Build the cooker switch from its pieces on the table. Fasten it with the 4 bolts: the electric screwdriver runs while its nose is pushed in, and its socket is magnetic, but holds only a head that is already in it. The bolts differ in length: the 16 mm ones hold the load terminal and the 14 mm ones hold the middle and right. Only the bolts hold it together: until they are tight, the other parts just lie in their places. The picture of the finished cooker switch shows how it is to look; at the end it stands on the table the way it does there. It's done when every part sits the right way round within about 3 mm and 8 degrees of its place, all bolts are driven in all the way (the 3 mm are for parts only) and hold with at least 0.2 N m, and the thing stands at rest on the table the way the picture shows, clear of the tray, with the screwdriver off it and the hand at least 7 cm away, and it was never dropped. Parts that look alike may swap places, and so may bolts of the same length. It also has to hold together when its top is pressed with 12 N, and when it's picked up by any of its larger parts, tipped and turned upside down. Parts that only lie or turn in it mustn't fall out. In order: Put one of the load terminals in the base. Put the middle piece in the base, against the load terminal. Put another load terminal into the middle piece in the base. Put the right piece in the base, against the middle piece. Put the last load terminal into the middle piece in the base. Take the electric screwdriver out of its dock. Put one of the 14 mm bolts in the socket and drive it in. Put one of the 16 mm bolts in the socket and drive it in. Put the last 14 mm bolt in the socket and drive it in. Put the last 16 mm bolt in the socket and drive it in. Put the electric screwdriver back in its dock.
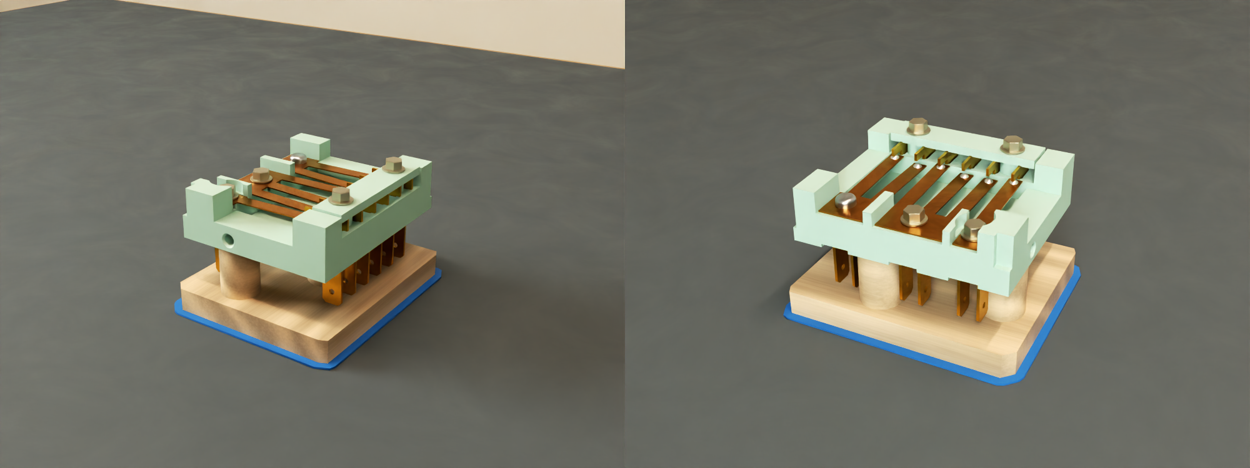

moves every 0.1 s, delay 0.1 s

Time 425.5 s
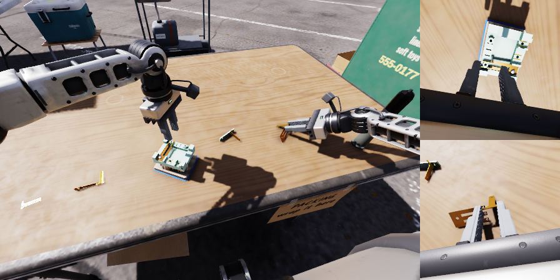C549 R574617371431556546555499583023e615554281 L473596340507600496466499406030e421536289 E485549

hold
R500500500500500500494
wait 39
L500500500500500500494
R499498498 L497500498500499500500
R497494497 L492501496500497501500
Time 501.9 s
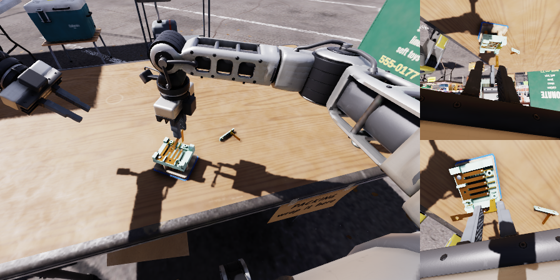C549 R481591337497600501533500594023e552540322 L422574336573568493526482595023e391533269 E485549

R501507500
hold
hold
hold
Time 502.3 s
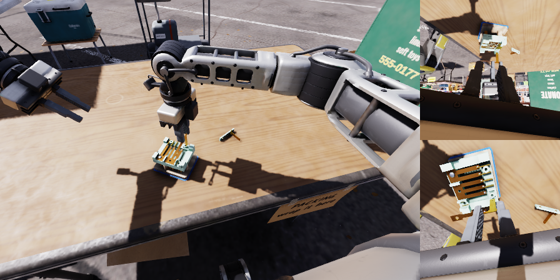C549 R482595337500600500534500594023e552541321 L423574336573568493526482595023e391533269 E485549

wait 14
R500500501
R500501501499501499500
R500503501
R500505500
R500505500
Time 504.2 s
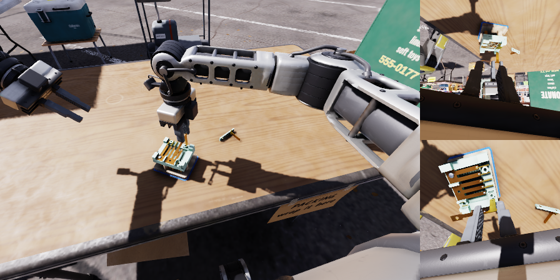C549 R482595337501600499535501594023e551541321 L423574336573568493526482595023e391533269 E485549

R499504500
hold
hold
hold
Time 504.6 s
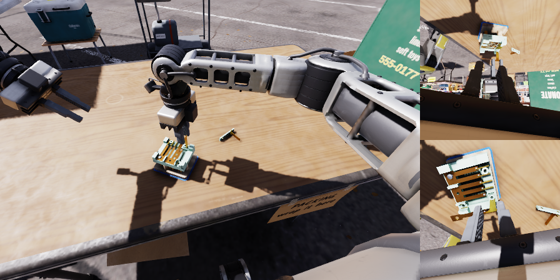C549 R482597337501600499534501594023e551542321 L423574336573568493526482595023e391533269 E485549

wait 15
R500501500
R500502500
R500504500
R500505500
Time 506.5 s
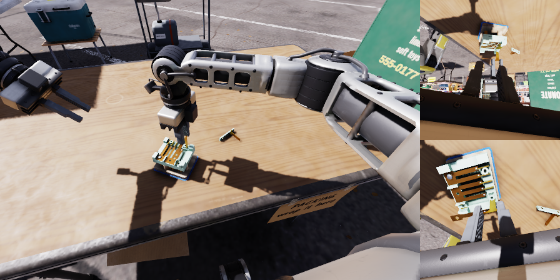C549 R482597337501600499534501594023e551542321 L423574336573568493526482595023e391533269 E485549

hold
hold
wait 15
R500501500
R500504500
